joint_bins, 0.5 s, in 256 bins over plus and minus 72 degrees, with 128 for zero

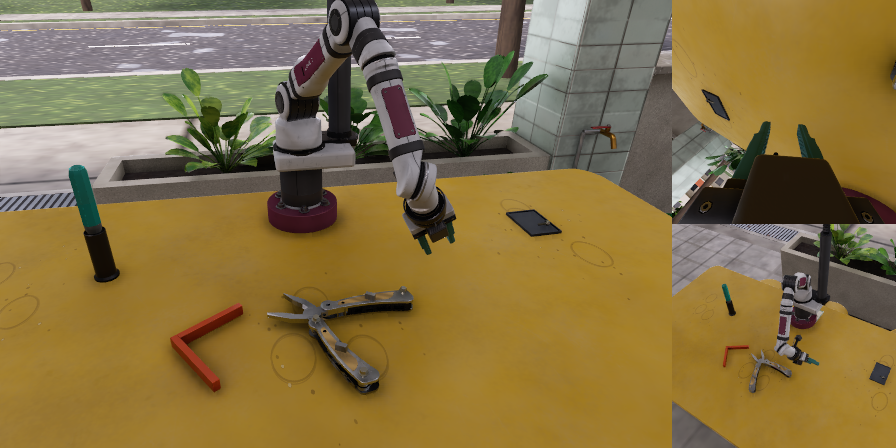R joints -18 48 96 15 76 -32, 295 235 73, -48 41 -78, -4 -89 -45, 38. Camera 1041 -95 548, -87 15 -48, 17 99 0

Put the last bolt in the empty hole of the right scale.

91 126 117 119 109 140 122
